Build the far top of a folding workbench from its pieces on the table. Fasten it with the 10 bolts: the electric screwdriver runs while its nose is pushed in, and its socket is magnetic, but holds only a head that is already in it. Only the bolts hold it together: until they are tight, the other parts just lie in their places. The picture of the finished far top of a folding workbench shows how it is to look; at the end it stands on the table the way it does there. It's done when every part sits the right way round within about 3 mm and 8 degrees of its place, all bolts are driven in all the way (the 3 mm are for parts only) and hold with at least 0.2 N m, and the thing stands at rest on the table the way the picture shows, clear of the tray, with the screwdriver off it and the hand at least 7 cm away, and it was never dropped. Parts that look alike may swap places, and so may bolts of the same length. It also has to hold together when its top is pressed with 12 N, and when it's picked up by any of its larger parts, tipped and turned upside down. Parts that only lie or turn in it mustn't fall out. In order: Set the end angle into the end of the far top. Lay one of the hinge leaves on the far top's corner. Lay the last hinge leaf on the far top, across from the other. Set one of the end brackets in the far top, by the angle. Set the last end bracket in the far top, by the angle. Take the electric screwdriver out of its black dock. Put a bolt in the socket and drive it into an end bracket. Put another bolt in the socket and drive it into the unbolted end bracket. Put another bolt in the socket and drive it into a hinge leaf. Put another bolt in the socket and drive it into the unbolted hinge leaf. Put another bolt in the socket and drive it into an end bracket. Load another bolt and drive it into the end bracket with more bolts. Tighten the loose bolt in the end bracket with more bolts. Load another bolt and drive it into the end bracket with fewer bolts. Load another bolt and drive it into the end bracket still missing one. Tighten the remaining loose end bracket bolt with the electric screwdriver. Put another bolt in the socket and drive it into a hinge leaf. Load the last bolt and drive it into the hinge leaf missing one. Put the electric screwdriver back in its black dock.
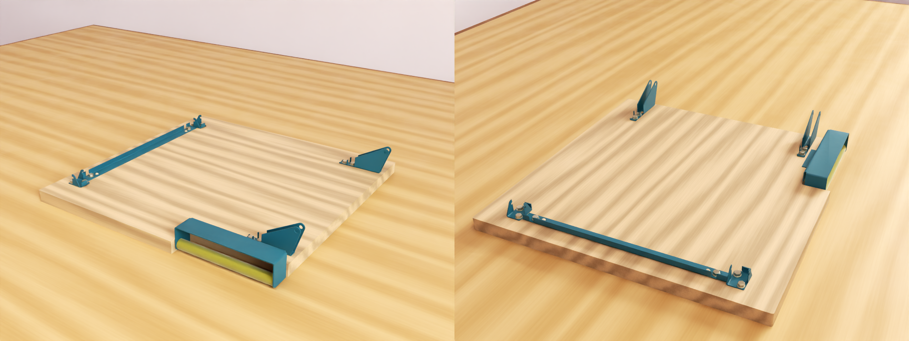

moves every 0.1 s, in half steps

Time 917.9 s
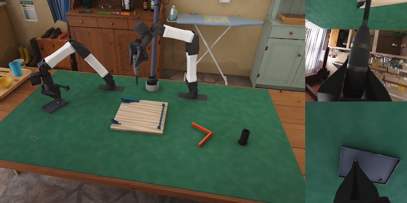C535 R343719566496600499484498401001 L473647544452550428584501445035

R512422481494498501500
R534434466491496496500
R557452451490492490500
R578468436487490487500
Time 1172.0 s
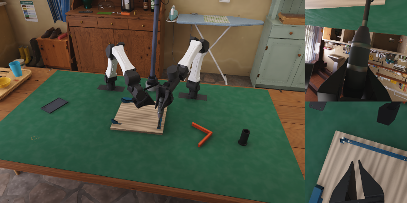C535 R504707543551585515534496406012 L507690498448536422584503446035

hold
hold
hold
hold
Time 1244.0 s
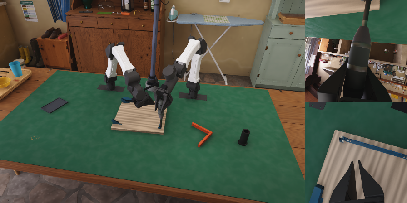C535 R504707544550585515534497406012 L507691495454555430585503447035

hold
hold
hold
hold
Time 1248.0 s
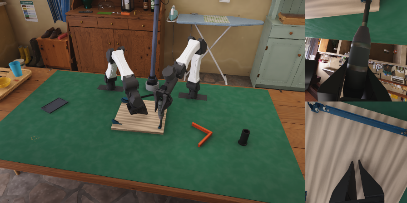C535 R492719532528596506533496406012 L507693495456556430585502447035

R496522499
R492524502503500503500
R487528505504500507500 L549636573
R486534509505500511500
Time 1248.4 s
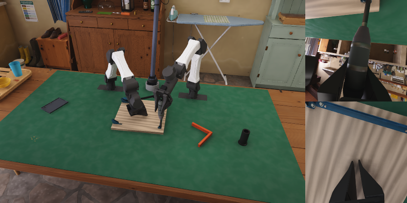C535 R492721532527596507534497406012 L507693495456556430585502447035

R478540511505502513500
R474546512507502515500 L549636573
R475550516508500517500
R475550516 L549636573
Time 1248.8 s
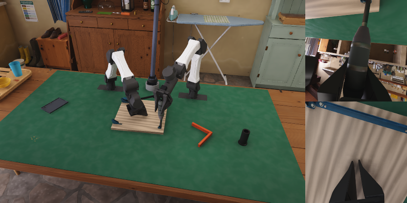C535 R492722532527596506533497406012 L507693495456556430585502448035

R470550515
L549638573548502467500
hold
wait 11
L545634574
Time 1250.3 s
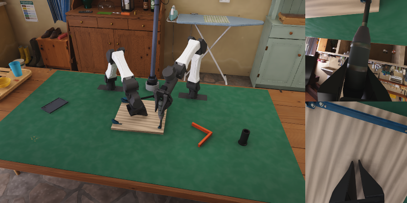C535 R492722532527596506533496406012 L507693495456556429586502449035

L534600554536502476500
L522554528519502486500
L508518510507504494500
L500488498496504501500
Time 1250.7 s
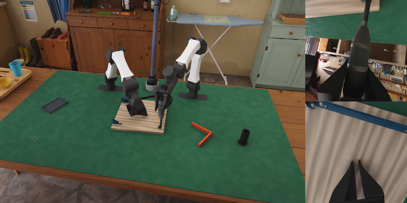C535 R492722532527596506533496406012 L507692495455554429585502448035

L497482495495502503500
L498484492
L498486492
hold
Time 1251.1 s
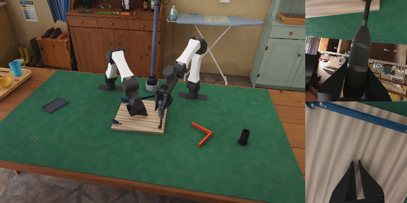C535 R492722532527596506533496406012 L507691495455554429585503448035

hold
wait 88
L494484491495498503500
L492482490493496504500
L488464482487492507500
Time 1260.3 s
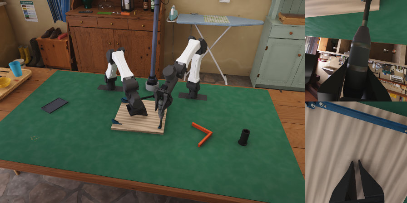C535 R492722532527596506533496406012 L507691495456554428586503449035

L482440475480490513500
L481426469477488515500
L480414465474488520500
L480404465472492521500
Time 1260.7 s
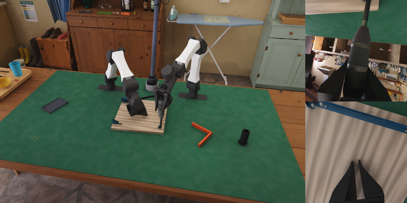C535 R492722532527596506533496406012 L507691495460553425589502454035

L479398468
L479396470
L482400473475498518500
L491414479482496512500
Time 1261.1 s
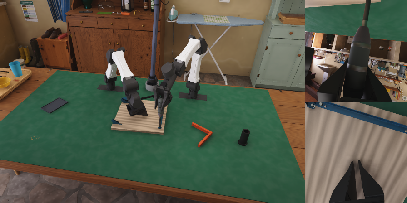C535 R492722532527596506533496406012 L507686494460551424589503455035

L499430484488496509500
L497438486488498509500
hold
hold
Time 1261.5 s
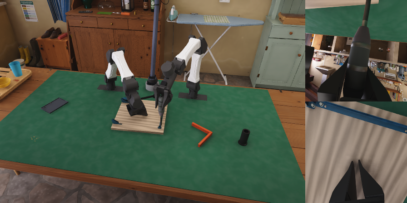C535 R492722532527596506533496406012 L508686495462554425590502456035

hold
hold
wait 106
R484536512507500513500 L490434482
R497516507504500507500 L490426482
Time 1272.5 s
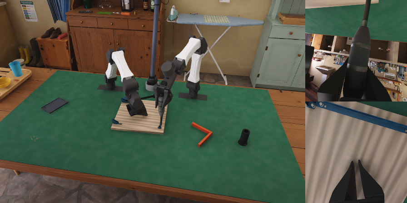C535 R492722532527596506534496406012 L508685495462554425590502456035

R502500502500502502500 L489408486482500512500
R506488501500500500500 L489388496482502512500
R506478499498500498500 L495368513
R503470497498500498500 L501358534484502512500
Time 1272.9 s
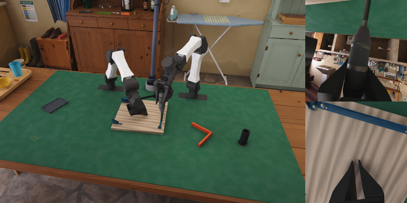C535 R493720532528596507533497406012 L509678496461554425589502455035

R496458493498502498500 L510356553
R489444486498504500500 L518360566486504511500
R469448470496510501500 L524368573486504511500
R444466451498516502500 L527376576486504511500
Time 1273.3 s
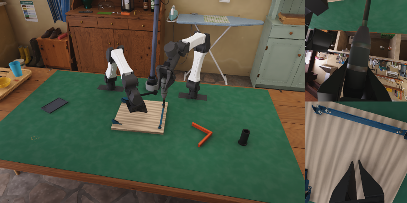C535 R491713530528596505531496405012 L512662509459555427588502453035

R421484438499522504500 L507392568488502511500
R407490430499526506500 L479408556490502510500
R399496430499528506500 L440422542490502512500
R393502433499530506500 L407430535488502513500
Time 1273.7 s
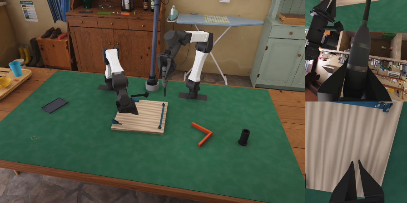C535 R476711519526597500517496402012 L512653521458556429587502451035

R389504440499530506500 L388436533489502515500
R384504446499530506500 L379440539489502515500
R381502450501530506500 L381442547487502517500
R378502457501530506500 L383446554
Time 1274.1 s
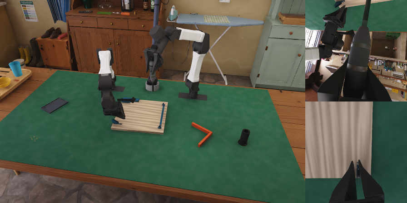C535 R456711509522597496500496400012 L494649528457555429586501449035

R375502464501530506500 L390448561487502517500
R377500470501530506500 L398450565488502519500
R376500476501530506500 L416454557
R376500484501530506500 L438456544490500519500
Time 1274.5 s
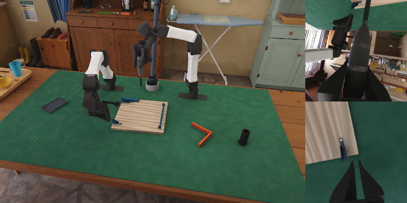C535 R435711504518598492482495402012 L477647540454552428585501447035

R373502491503530505500 L460458525
R372502495503530503500 L479460509
R373502499503530503500
R372500506503530505500
